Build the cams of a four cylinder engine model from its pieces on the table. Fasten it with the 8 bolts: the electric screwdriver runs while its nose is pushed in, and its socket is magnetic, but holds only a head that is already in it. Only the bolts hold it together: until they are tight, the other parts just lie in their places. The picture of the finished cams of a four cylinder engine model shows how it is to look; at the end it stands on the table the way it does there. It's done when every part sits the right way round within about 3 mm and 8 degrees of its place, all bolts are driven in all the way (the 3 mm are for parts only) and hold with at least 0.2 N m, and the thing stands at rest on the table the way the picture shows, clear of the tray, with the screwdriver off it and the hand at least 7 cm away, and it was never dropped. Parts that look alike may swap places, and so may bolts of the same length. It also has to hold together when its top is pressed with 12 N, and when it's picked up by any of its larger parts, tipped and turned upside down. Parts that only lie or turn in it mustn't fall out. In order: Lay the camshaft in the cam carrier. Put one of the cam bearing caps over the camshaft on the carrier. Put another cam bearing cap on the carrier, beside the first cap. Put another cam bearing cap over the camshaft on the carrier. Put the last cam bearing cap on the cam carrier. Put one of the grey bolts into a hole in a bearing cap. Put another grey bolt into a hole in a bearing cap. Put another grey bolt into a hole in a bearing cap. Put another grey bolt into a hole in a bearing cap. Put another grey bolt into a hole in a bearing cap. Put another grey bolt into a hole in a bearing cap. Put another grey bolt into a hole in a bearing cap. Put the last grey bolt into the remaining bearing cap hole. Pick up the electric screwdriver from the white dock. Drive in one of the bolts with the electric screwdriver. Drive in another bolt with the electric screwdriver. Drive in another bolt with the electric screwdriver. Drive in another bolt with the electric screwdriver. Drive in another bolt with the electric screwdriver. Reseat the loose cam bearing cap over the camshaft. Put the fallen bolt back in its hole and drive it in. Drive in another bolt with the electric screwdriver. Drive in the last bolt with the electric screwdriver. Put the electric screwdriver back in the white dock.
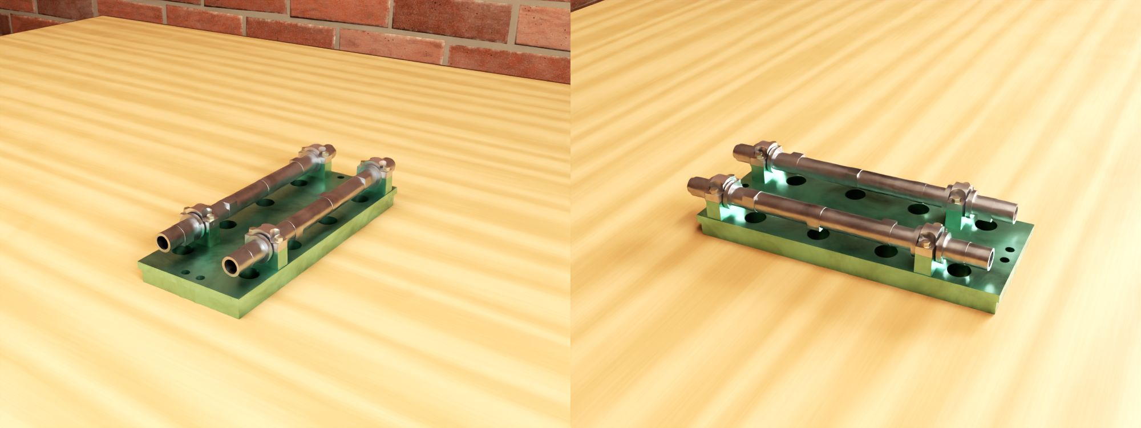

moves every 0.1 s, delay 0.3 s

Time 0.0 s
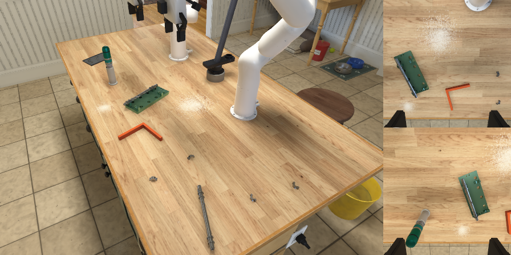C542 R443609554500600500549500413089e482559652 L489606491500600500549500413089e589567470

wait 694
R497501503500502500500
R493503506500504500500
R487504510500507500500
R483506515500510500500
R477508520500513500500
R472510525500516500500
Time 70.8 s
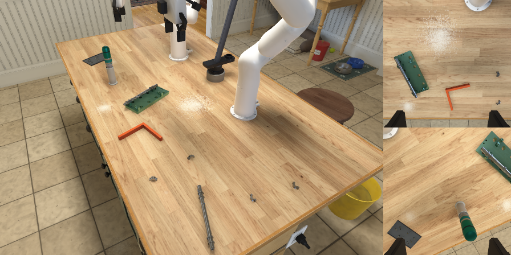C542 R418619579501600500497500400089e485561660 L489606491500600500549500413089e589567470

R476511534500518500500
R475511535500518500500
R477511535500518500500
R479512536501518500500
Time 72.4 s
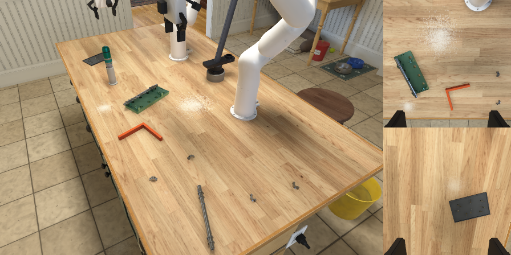C542 R385635632500600500418500443089e488561659 L489606491500600500549500413089e589567470

R500500500
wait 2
L499500499500499500500
L497500498500495500500
L494501496500489501500
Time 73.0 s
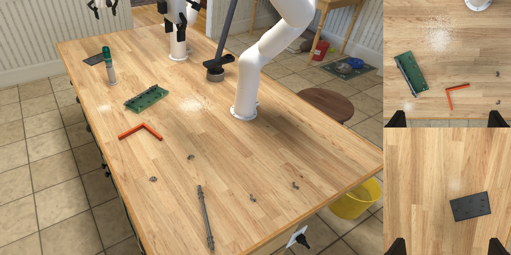C542 R385635632500600500417500444089e488561658 L489606491500600500549500413089e589567470

L491502493499484501500e500495514
L488504489499480501500
L485505486500475502500e496493521
L483507481500469503500e494492525
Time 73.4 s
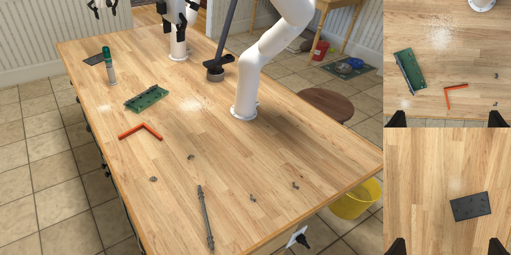C542 R385635632500600500417500444089e488561658 L487606490500600500556500417089e589566471

L480509477500465502500e489492525
L479513471500461502500e484492524
L478516463501456503500e480492523
L478520457501453503500e476493520
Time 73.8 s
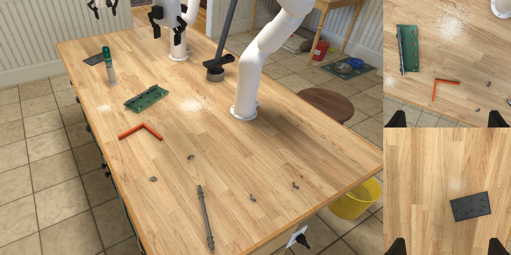C542 R385635632500600500417500444089e488561658 L481608484497600499583502445089e587563481

L480524448502450503500e472494516
L484528442502448503500
L489531435503446503500e468498503
L495535430504445504500
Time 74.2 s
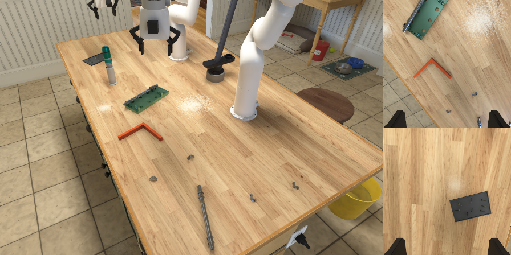C542 R385635632500600500417500444089e488561658 L471615468496600498600504507089e578559490

L503540425504443504500
L512541422505443504500
L520543423506443504500
L529542425506444504500e482507472
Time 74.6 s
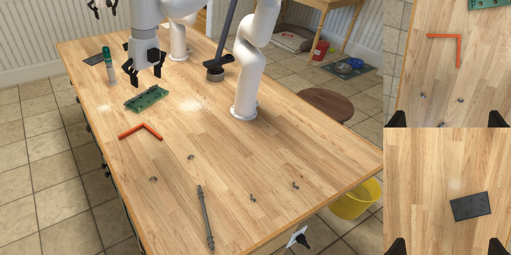C542 R385635632500600500417500444089e488561658 L465629441494600499563504578089e563558492

L536542429506446505500
L544544429506445506500e496510464
L547543438507449505500e502511464
L546537448506453505500
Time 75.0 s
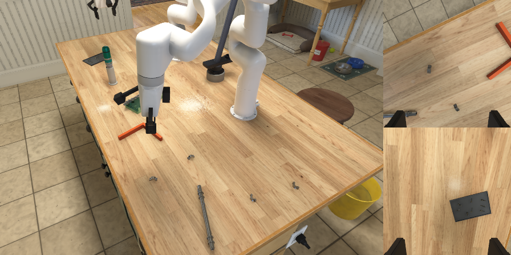C542 R385635632500600500417500444089e488561658 L473647408490600501483497598089e551561482

L549536453506456505500e509511470
L549532460505460505500
L545528467505465505500e514510477
R500500500 L536522476504472505500
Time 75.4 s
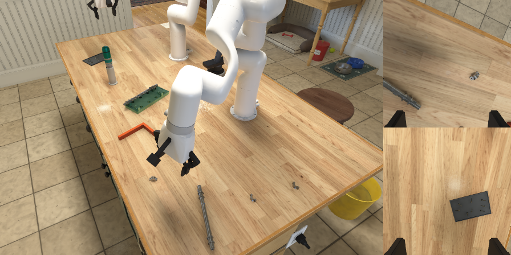C542 R385635632500600500417500444089e488561658 L492665380483598501419485556089e549566467

L533519481503476503500e512507486
L523514487502482502500
L516510492502489502500
L507504496501495501500
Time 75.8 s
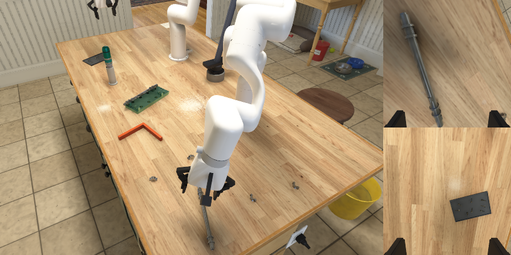C542 R385635632500600500417500444089e488561658 L511678365476597498403476505089e554571456

L503500498
hold
hold
hold
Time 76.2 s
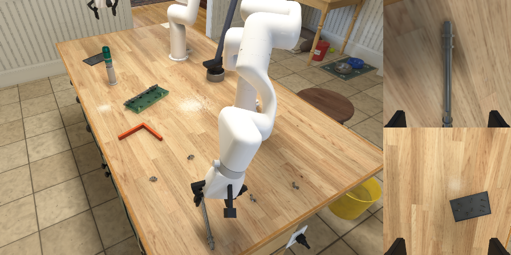C542 R385635632500600500417500444089e488561658 L518682361474597497404474486089e557573453

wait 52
L500500500500500500497
L499501500
L499503500499500500487
L499505500
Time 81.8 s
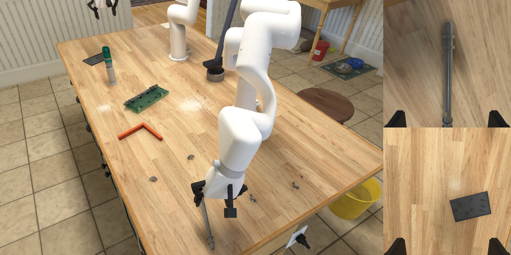C542 R385635632500600500417500444089e488561658 L518682361475597497404474485089e557572453

L498506501500500500483
L497507500
L497509500500500500480
L498508500
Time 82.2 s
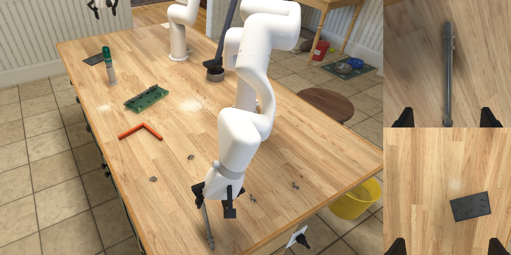C542 R385635632500600500417500444089e488561658 L518683361475597496404474486075e557573452

L498507500500500501481
L497509500
L498509500500500500484
L497507500
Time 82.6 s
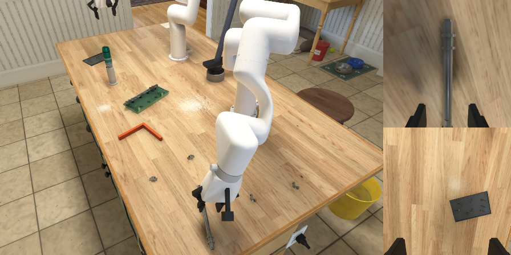C542 R385635632500600500417500444089e488561658 L517687361474597496404474486049e556574451

L498507499499501500492
L498510500e502504494
L498509500
L498508499
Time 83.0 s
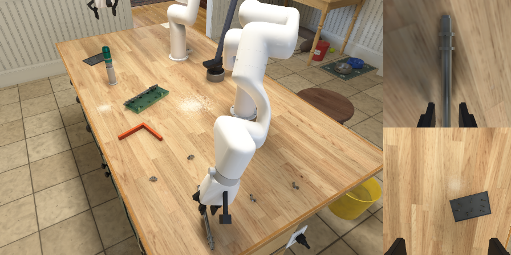C542 R385635632500600500417500444089e488561658 L516690361474596496405474486027e555575449

L498506499
L499504500
L499502500
hold
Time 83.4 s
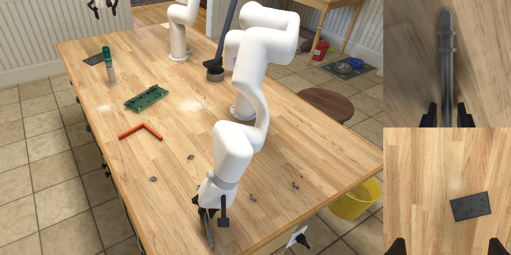C542 R385635632500600500417500444089e488561658 L515694361474596496404474487025e556577447

hold
L500500500500500500475
hold
hold
hold
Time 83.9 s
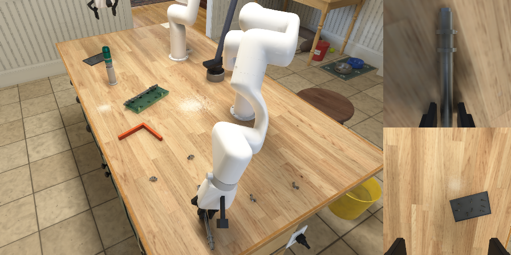C542 R385635632500600500417500444089e488561658 L515695361474596496404474487025e555578446

hold
hold
hold
hold
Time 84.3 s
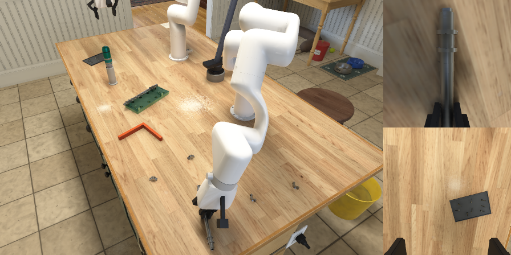C542 R385635632500600500417500444089e488561658 L515695361474596496404474486015e555578446

hold
hold
hold
hold
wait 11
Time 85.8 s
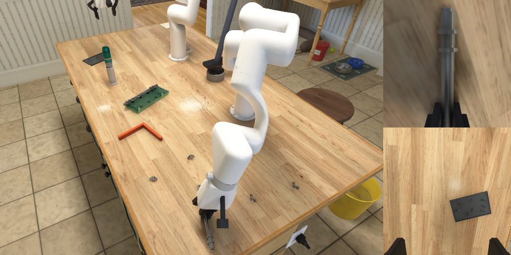C542 R385635632500600500417500444089e488561658 L515695361474596496404474487014e555578446

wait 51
L500498500
L500496500
L500492501
L499489504500500499500
L496488510501502498500
L492489518501503498500
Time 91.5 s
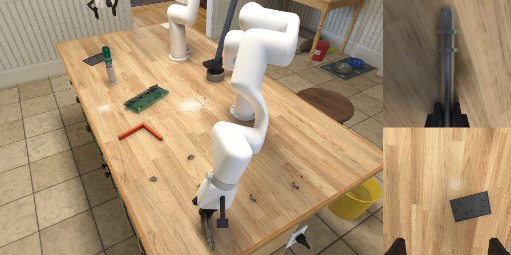C542 R385635632500600500417500444089e488561658 L515695361474596496404474487014e555578446

L489489526501504497500
L486492535502505496500
L482495541503507496500
L482496544503507495500
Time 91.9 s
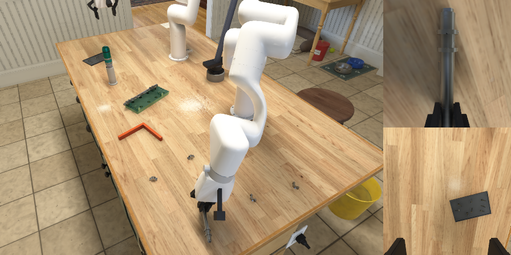C542 R385635632500600500417500444089e488561658 L513690365476597497404476489014e555574451

L481497547503508494500
L481497547502508494500
L482497546502507494500
L481497545502507494500
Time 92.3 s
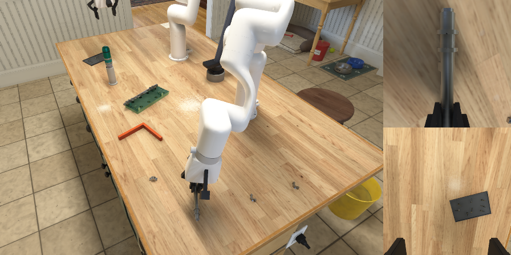C542 R385635632500600500417500444089e488561658 L506688383482598503402482497014e553569460

L480497547501508494500
L482498545501507494500
L481497547501507494500
L480497548500508494500
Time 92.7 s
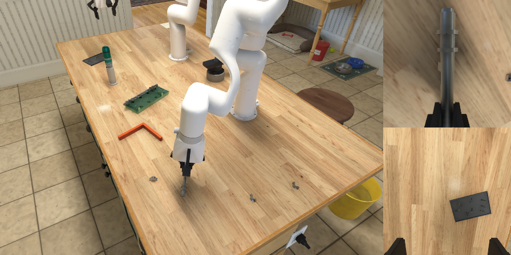C542 R385635632500600500417500444089e488561658 L498686404492599507401491508014e551564470

L481497546499508494500
L480497547499508494500
L480497548499507494500
L481496546499507494500
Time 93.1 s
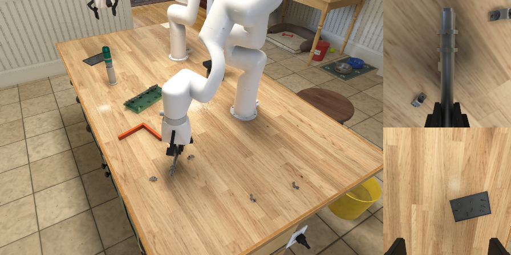C542 R385635632500600500417500444089e488561658 L490686424502600507402500519014e551562478

L481497545498508494500
L479497546498508495500
L480497546498507495500
L480497547497507495500
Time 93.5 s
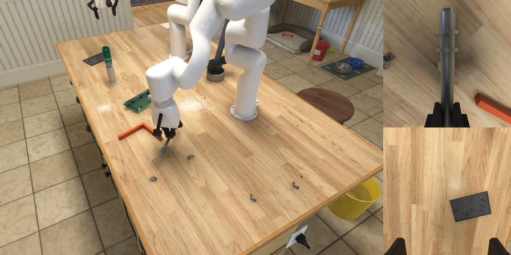C542 R385635632500600500417500444089e488561658 L482685445511599505405509530014e549561483

L479496546496508495500
L480497547496508495500
L480496545496507495500e483506498
L481496546496508496500
